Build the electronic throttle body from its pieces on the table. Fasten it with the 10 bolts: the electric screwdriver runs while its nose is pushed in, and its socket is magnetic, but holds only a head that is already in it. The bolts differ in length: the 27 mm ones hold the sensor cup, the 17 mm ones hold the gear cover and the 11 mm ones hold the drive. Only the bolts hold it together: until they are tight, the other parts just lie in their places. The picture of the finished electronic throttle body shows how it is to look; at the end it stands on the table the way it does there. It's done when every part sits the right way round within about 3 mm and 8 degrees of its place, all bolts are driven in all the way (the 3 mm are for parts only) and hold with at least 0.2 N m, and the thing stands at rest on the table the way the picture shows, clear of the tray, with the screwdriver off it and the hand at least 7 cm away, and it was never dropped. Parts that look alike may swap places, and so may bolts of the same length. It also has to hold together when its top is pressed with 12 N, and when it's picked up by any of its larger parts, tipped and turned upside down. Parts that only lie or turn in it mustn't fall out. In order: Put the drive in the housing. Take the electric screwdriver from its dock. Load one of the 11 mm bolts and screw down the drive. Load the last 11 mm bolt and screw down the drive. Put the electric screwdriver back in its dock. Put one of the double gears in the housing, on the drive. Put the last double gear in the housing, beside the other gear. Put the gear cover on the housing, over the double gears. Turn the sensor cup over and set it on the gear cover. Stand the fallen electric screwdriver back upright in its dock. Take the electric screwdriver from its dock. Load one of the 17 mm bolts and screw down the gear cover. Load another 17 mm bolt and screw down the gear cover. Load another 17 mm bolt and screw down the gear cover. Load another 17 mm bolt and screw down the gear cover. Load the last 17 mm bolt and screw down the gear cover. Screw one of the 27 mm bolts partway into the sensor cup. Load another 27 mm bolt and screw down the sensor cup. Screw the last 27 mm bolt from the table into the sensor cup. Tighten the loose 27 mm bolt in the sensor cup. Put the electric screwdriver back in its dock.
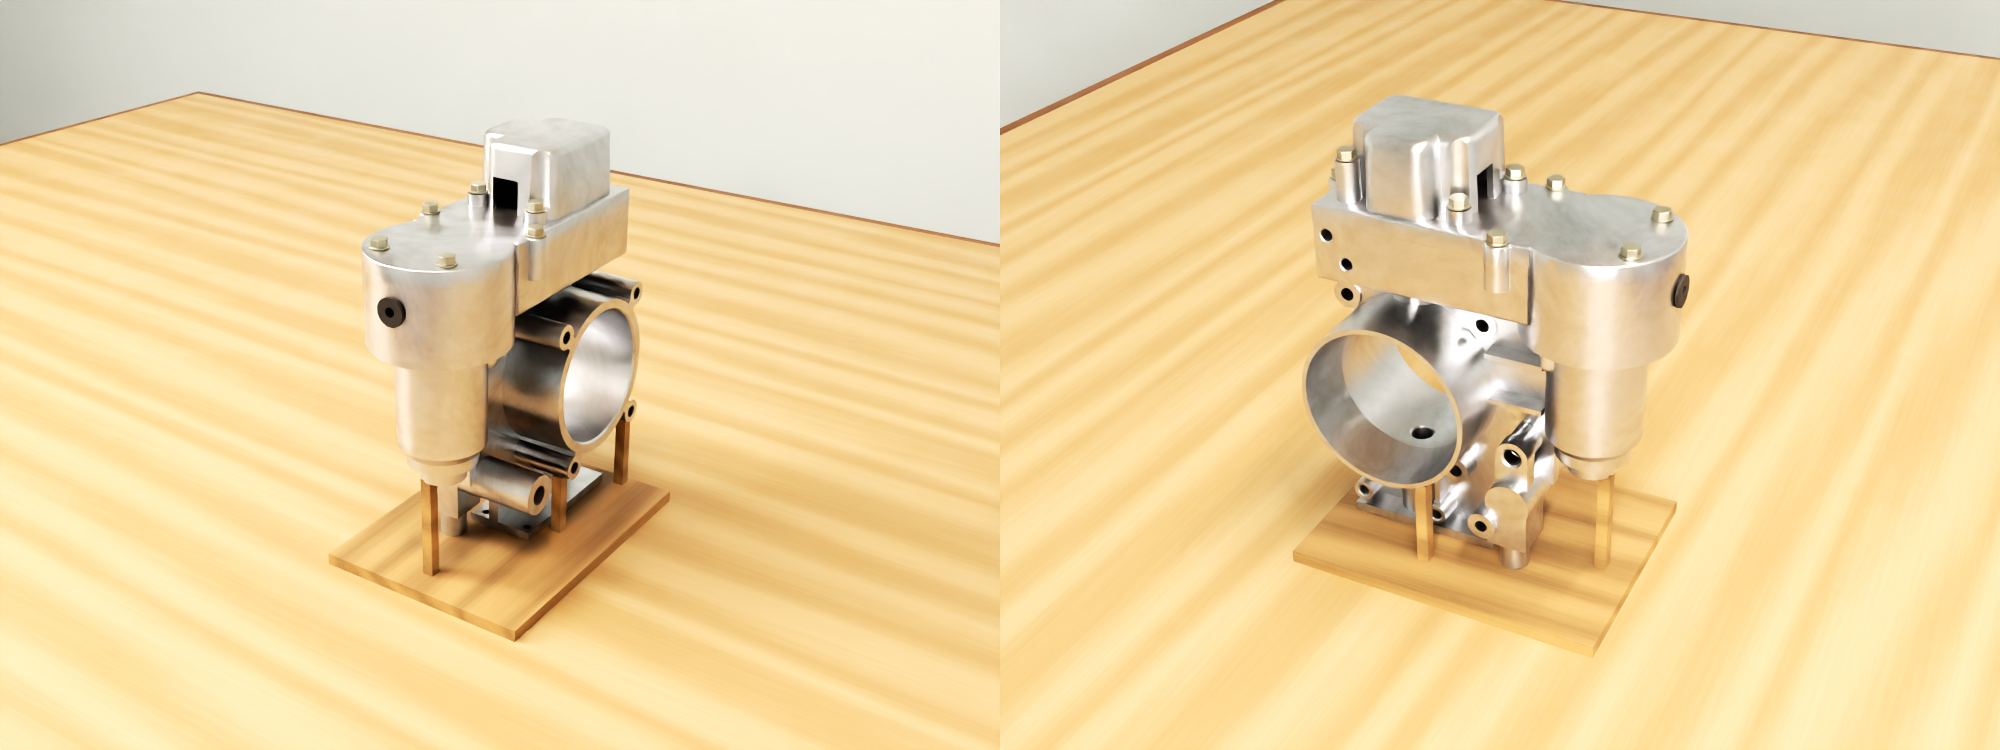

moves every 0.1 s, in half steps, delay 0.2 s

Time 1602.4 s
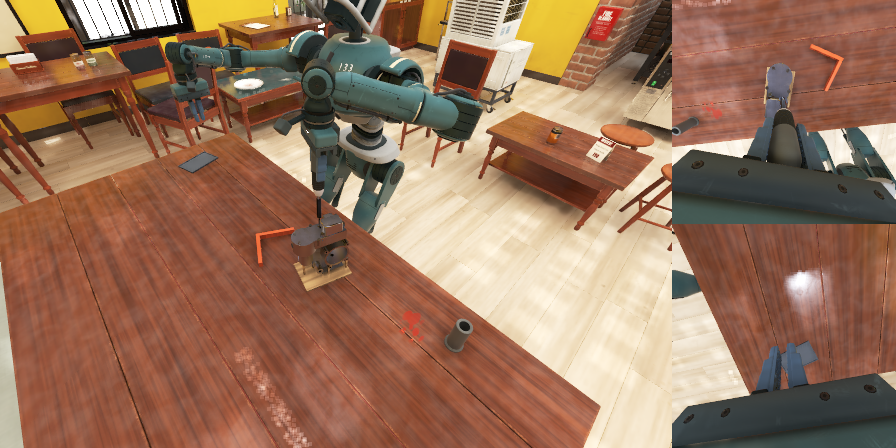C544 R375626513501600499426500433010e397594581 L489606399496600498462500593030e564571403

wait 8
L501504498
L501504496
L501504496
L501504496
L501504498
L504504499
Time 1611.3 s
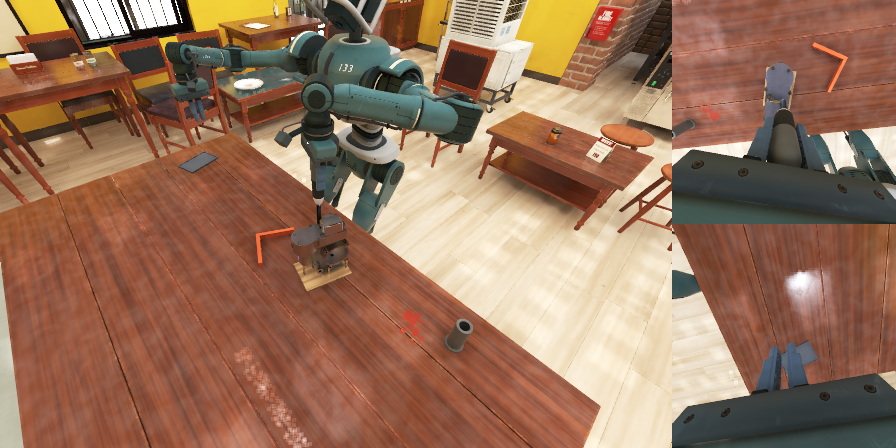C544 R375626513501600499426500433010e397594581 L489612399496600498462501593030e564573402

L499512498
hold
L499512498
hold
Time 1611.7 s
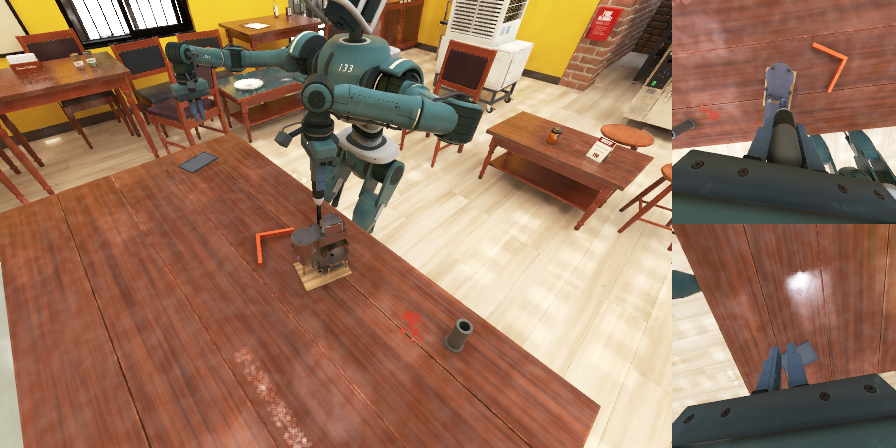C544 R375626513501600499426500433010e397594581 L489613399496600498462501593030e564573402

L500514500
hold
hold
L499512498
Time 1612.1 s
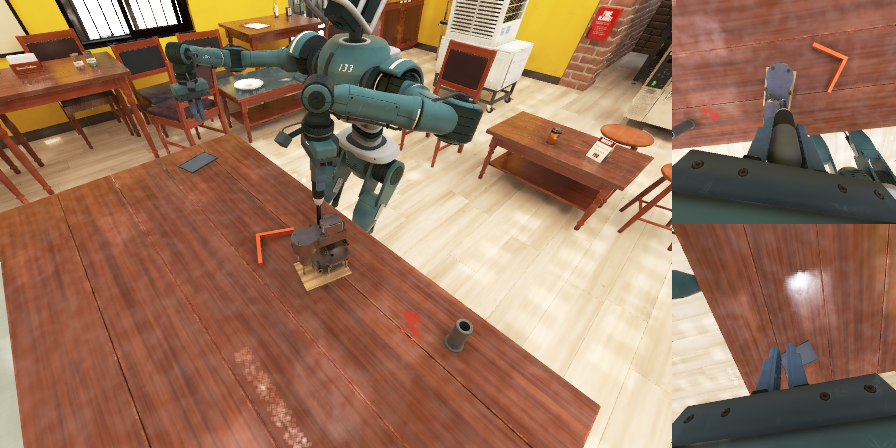C544 R375626513501600499426500433010e397594581 L489613399496600498462501593030e564573402

hold
L499512498
hold
L499514498
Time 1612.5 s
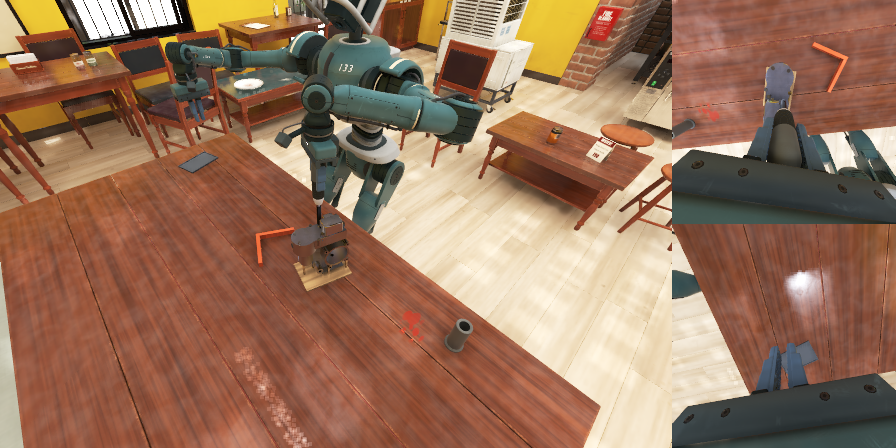C544 R375626513501600499426500433010e397594581 L489613399496600498462501593030e564573402

hold
L500512500
hold
L499512498
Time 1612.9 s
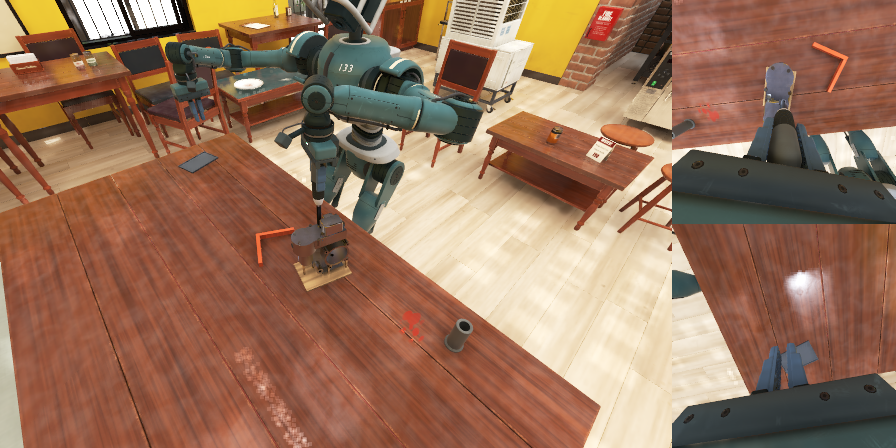C544 R375626513501600499426500433010e397594581 L489613399497600498462501593030e564573402

L499512498
hold
hold
L500514500
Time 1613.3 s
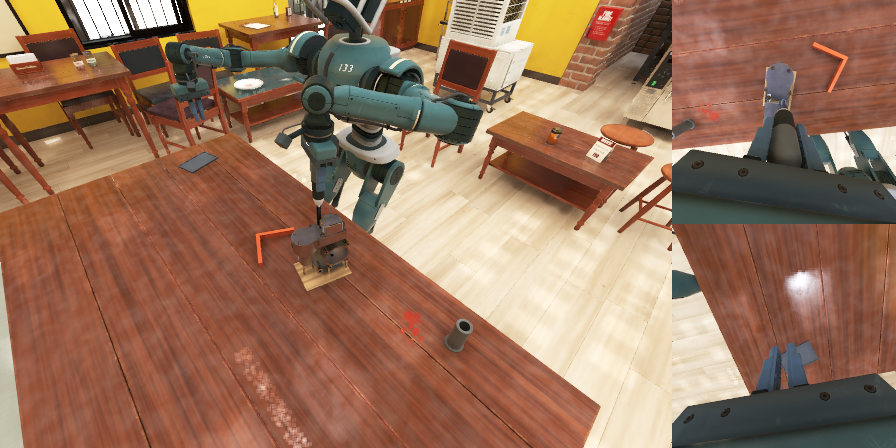C544 R375626513501600499426500433010e397594581 L489613399497600498462501593030e564573402

hold
L499512498
L499512498
hold
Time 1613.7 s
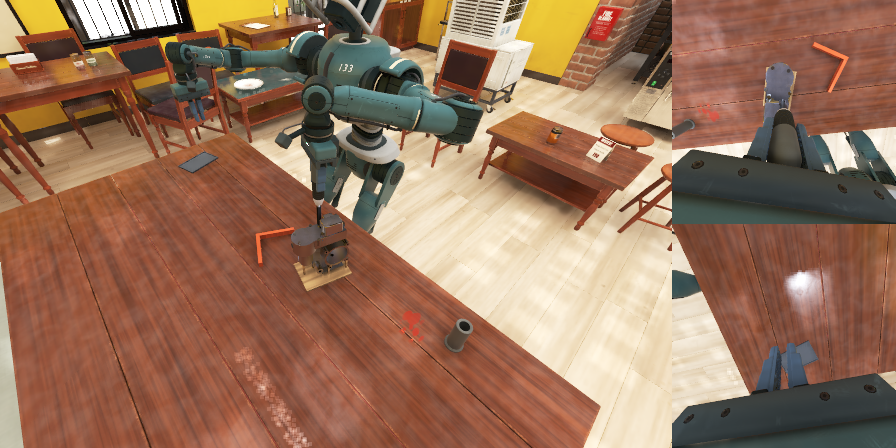C544 R375626513501600499426500433010e397594581 L489613399496600498462501593030e564573402

hold
L499514498
hold
hold
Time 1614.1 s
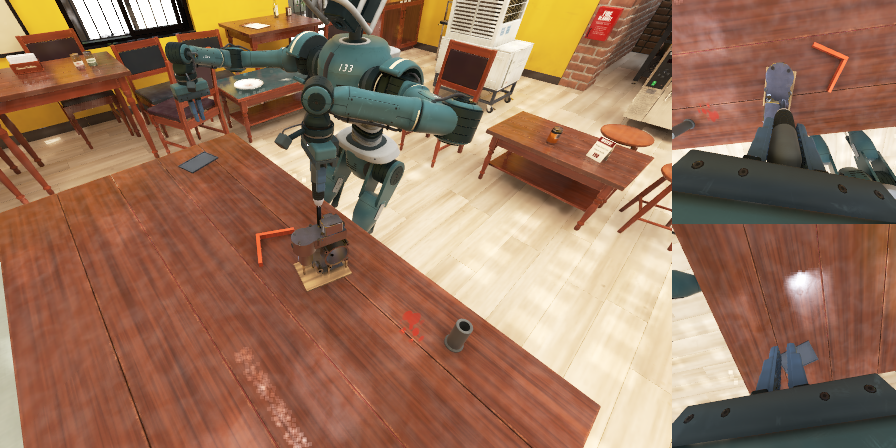C544 R375626513501600499426500433010e397594581 L489614399497600498462501593030e564573402

L500512500
hold
hold
L499514498
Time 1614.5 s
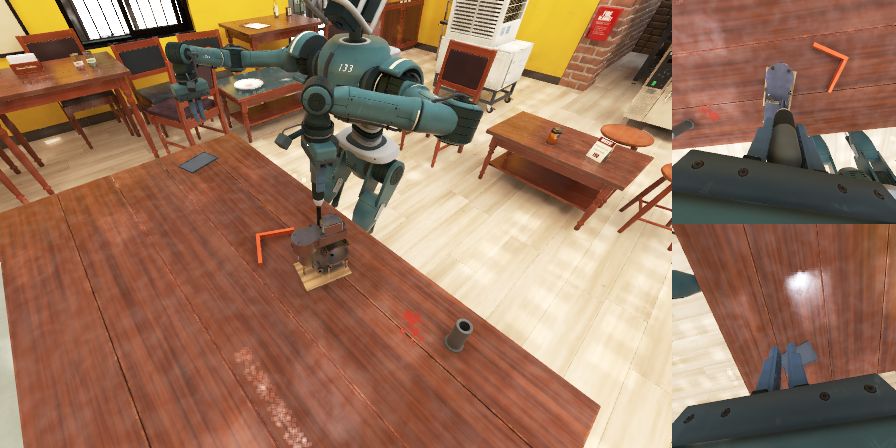C544 R375626513501600499426500433010e397594581 L489614399496600498462501593030e564573402

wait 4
L500512500
hold
hold
hold
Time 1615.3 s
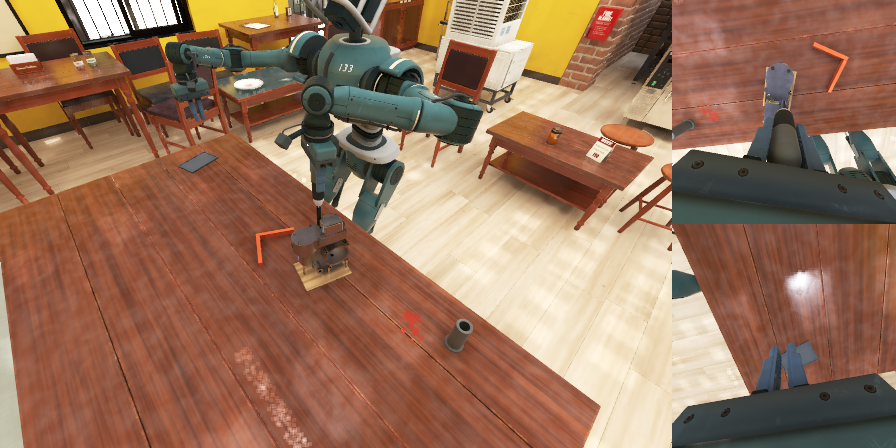C544 R375626513501600499426500433010e397594581 L489614399496600498462501593030e564573402

Le459648483
Re500496500
Le474616491
Re501490502
Le505532503
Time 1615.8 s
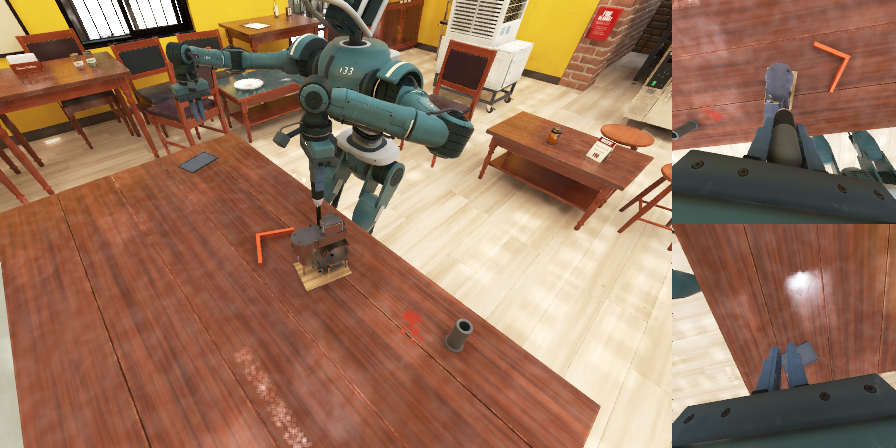C544 R375626513501600500426500433010e397595581 L488613400498600496464504593030e560583401

Re499506498
Le506500500
L499514498
L499512498
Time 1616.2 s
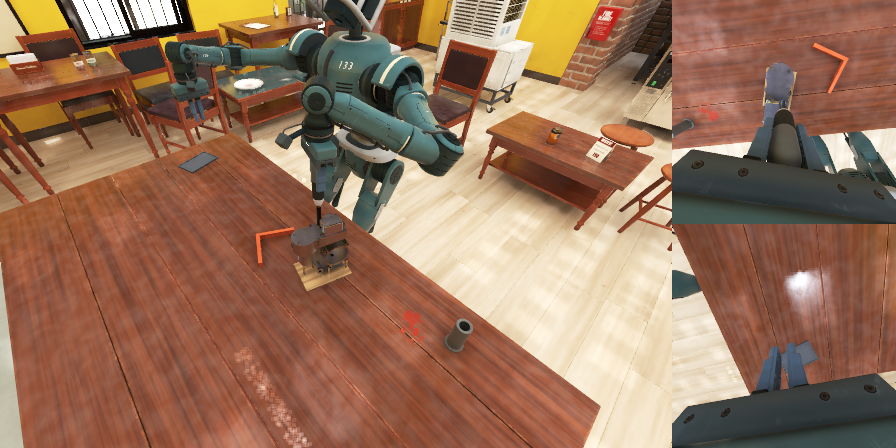C544 R375625513501600499426500433010e397592581 L489614399496600498462501592030e558592400

hold
hold
hold
hold
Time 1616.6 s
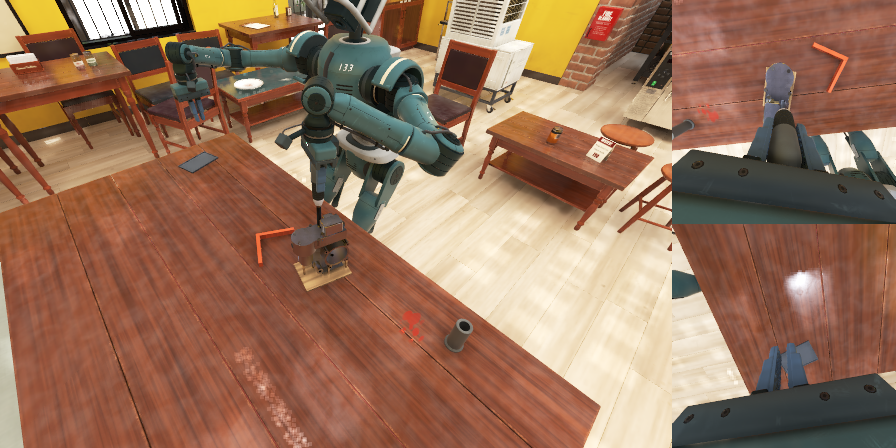C544 R375625513501600499426500433010e397593581 L489614399496600498462501593030e559591400

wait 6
L500510500
L500506500e509492502
Re499500498 L500496500
L500486500e504482499
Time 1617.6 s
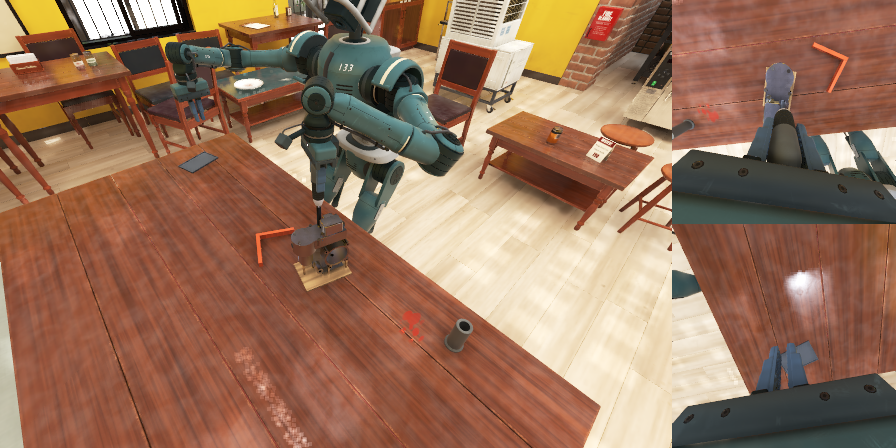C544 R375626513501600499426500433010e397593581 L489614399496600498462501593030e559591400

L500472500e502470499
Re499500498 L504450501e502458499
L512444505e504460501
Re499508498 L519448509e511466503
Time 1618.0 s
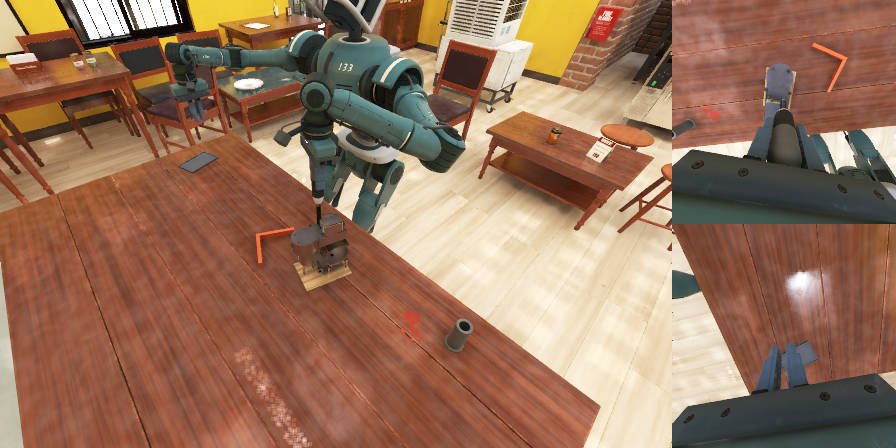C544 R375625512501600499426500433010e397592581 L489610399497600498462500593030e559587400

L527458513e523466506
L537476518501500498500e532478509
Re499500498 L537496518e538484509
L532514517
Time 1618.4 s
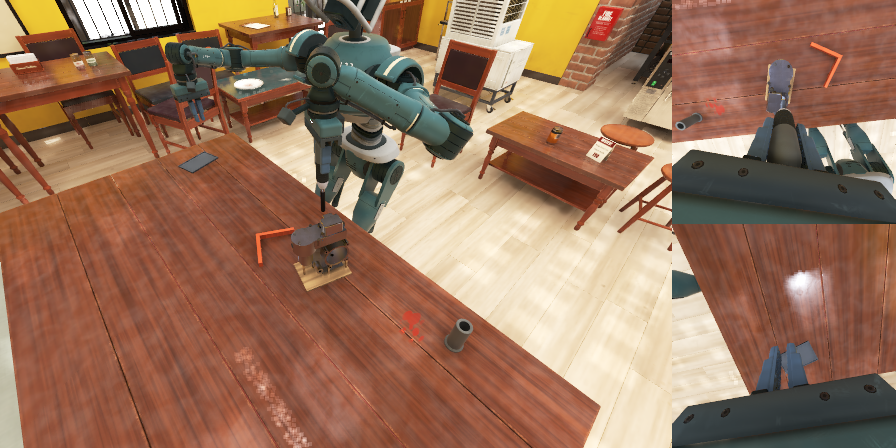C544 R375626513501600500426500433010e397593581 L492600401496600498462501593030e561580401

L522522512
L515526508
L506520505e512500505
L501512502499500498500
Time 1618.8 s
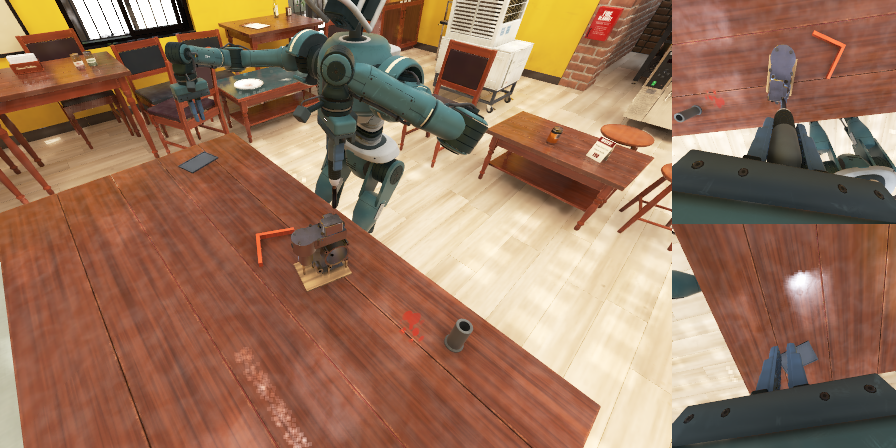C544 R375626513501600499426500433010e397593581 L499602404497600498462500593030e569579403

L500504500
hold
L500500500
hold
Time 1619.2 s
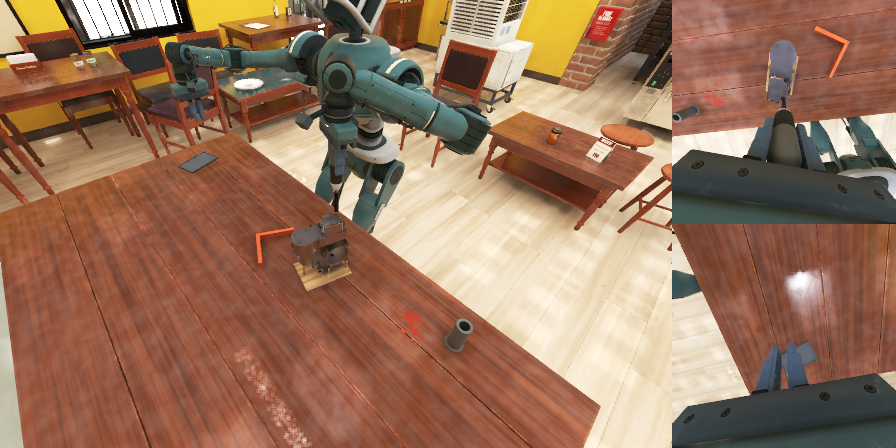C544 R375626513501600499426500433010e397594581 L500605405498600498462501593030e570579403

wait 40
L500500500
L500502500
L498506501
L499508502
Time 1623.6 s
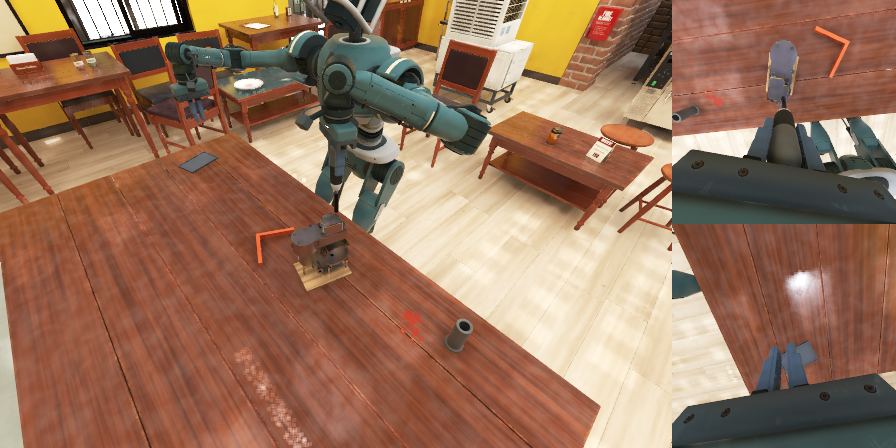C544 R375626513501600499426500433010e397594581 L500606404498600498462501593030e571579403

L499508502
L500506500
L499504498
L497502497
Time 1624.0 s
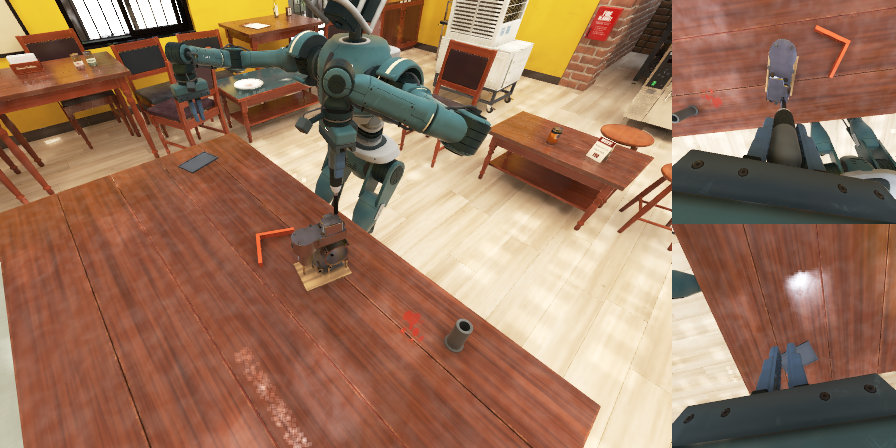C544 R375626513501600499426500433010e397594581 L500608405498600498462501593030e571580403

hold
L502500499
L504500501
L506500505
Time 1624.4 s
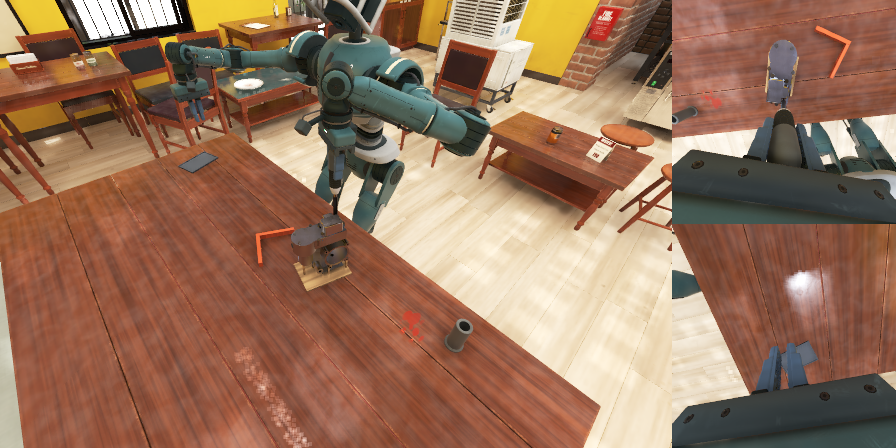C544 R375626513501600499426500433010e397594581 L499608404498600498462501593030e571580403

L502500506
L497500505
L497500503
L496500499
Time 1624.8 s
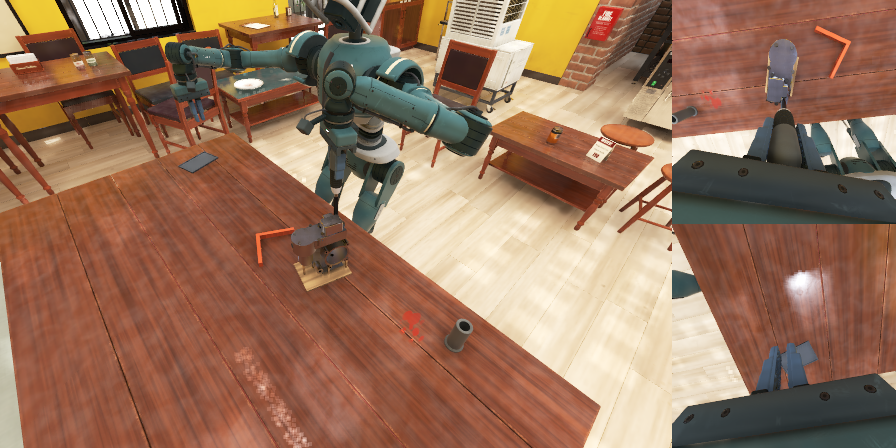C544 R375626513501600499426500433010e397594581 L500608405497600498462501593030e572580403

hold
L502500499
hold
L502500499
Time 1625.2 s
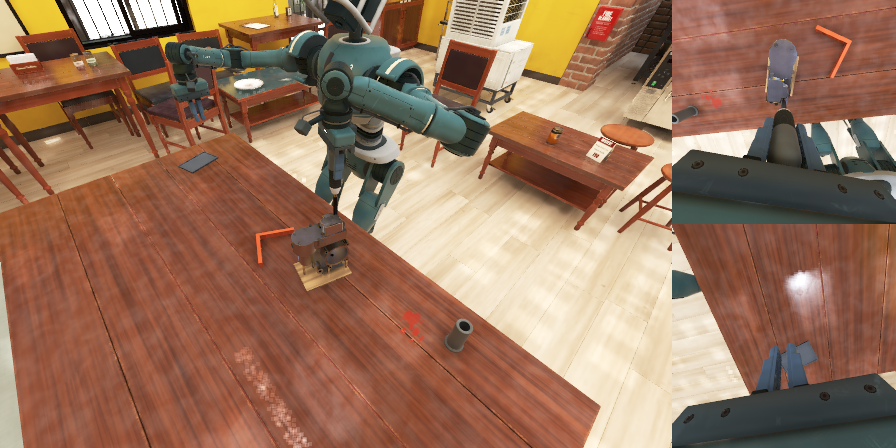C544 R375626513501600499426500433010e397594581 L499609405498600498462501593030e570580403

hold
hold
hold
Le481544491
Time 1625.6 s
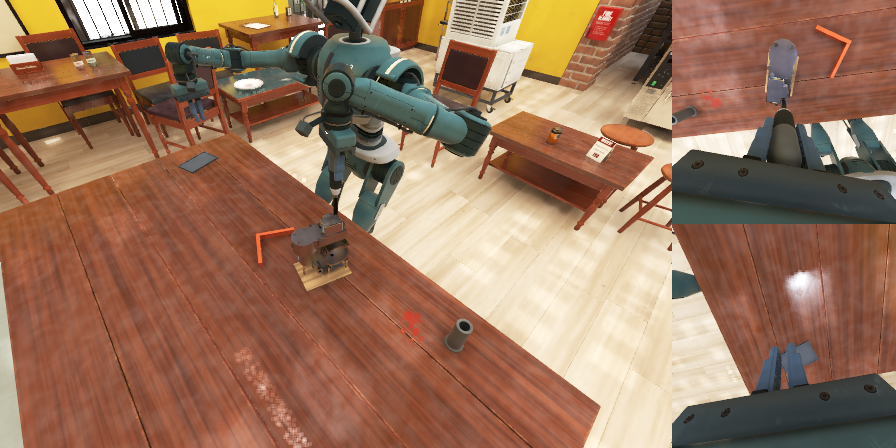C544 R375626513501600499426500433010e397594581 L499609405498600498462501593030e571580403

Re500494500
Le493518496
hold
hold
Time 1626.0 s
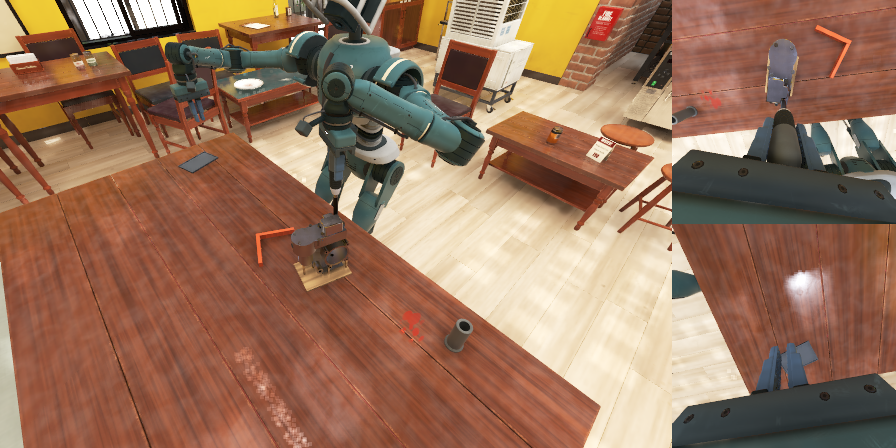C544 R375625512501600499426500433010e397594581 L499609404498600498462501593030e569585402

hold
hold
hold
hold
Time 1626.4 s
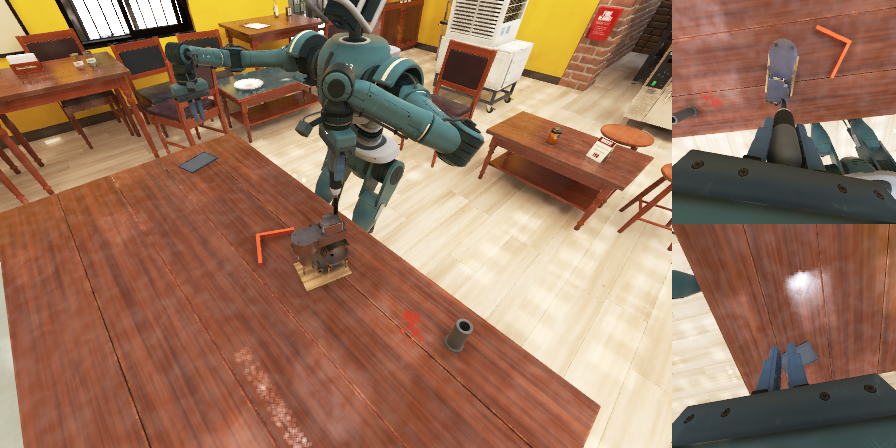C544 R375626513501600499426500433010e397594581 L499609405498600498462501593030e569586402

hold
hold
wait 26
L501498502
L501504502
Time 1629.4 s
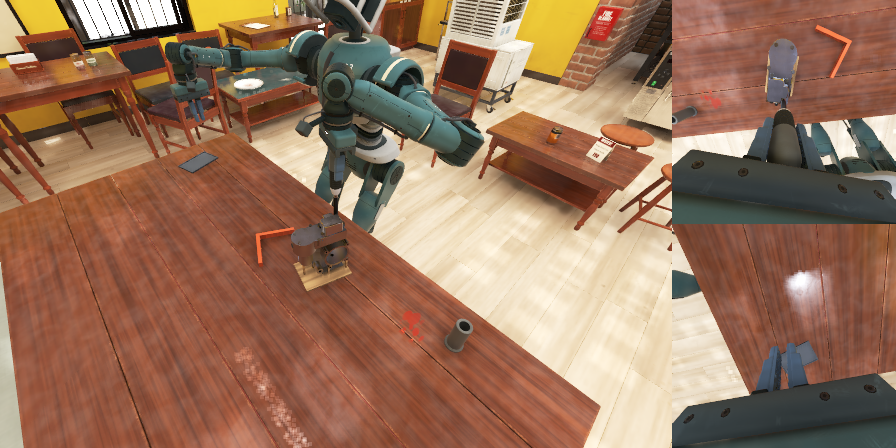C544 R375626513501600499426500433010e397594581 L499609405498600498462501593030e569586402

L500510500
L500516500
hold
hold
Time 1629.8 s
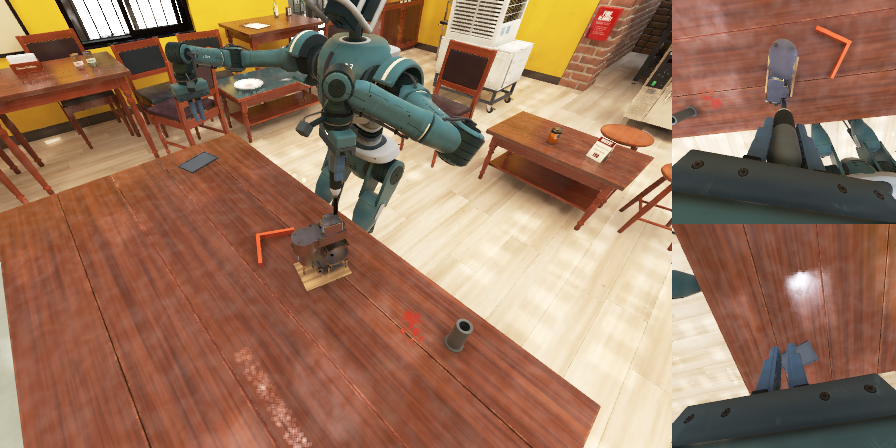C544 R375626513501600499426500433010e397594581 L499610405498600498462501593030e569586402

L500510500
hold
L500512500
hold
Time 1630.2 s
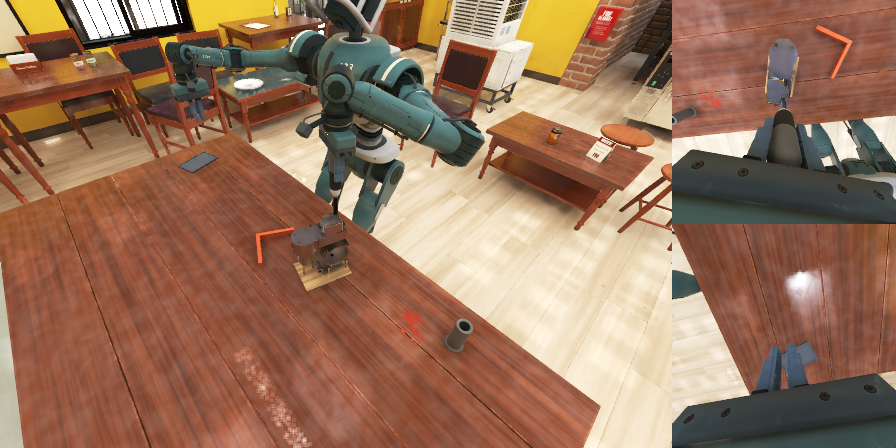C544 R375626513501600499426500433010e397594581 L499610405498600498462501593030e569586402

L500512500
hold
hold
L500512500
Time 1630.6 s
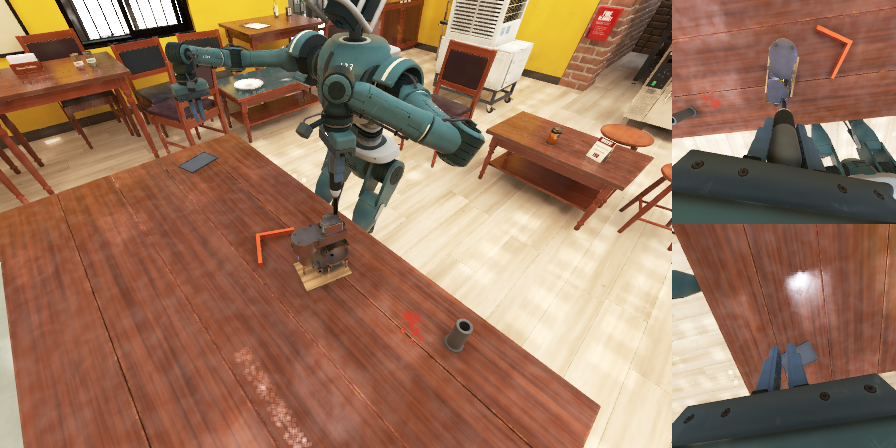C544 R375626513501600499426500433010e397594581 L499610405498600498462501593030e569586402

hold
L500512500
hold
L500512500
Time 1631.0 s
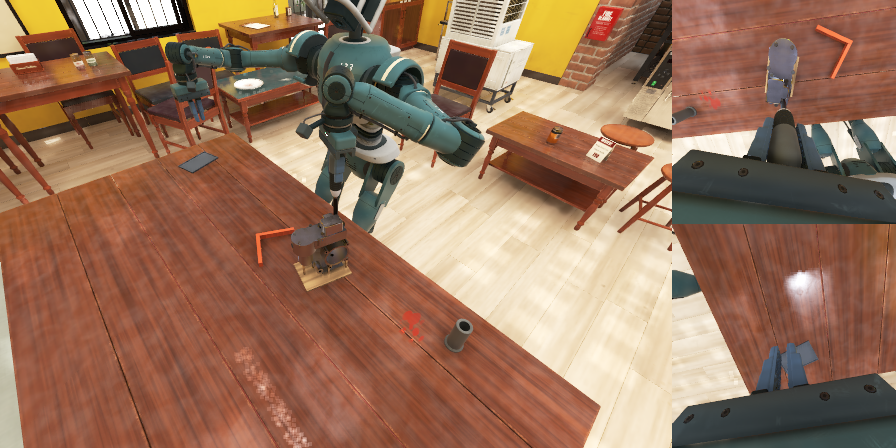C544 R375626513501600499426500433010e397594581 L499611405498600498462501593030e569586402

hold
L500512500
hold
hold
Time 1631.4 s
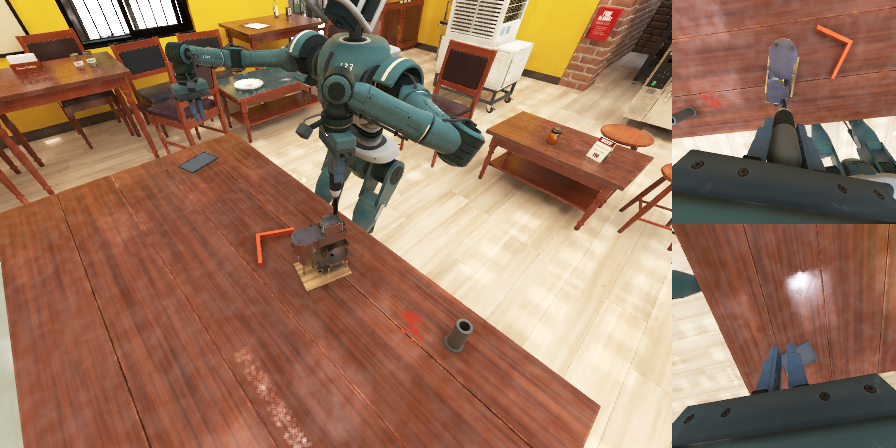C544 R375626513501600499426500433010e397594581 L499611405498600498462501592030e569586402

L500514500502502499500
hold
L500512500
hold
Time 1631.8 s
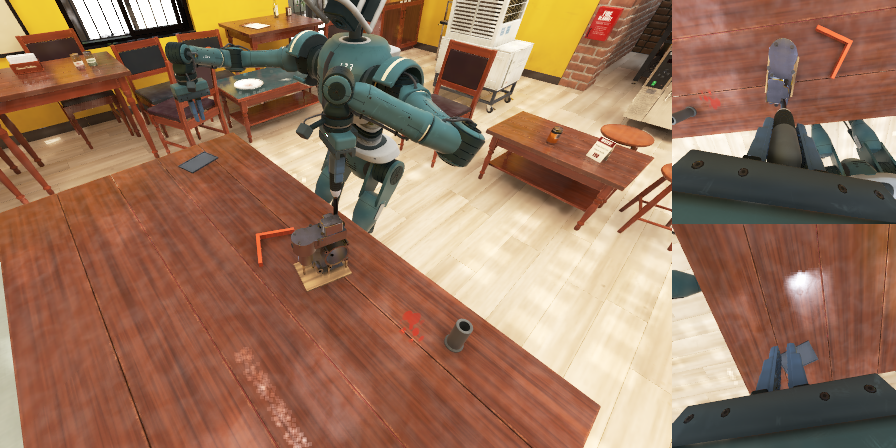C544 R375626513501600499426500433010e397594581 L500611405498600498462501593030e569586402

hold
hold
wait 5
Le485542498
Re500498500
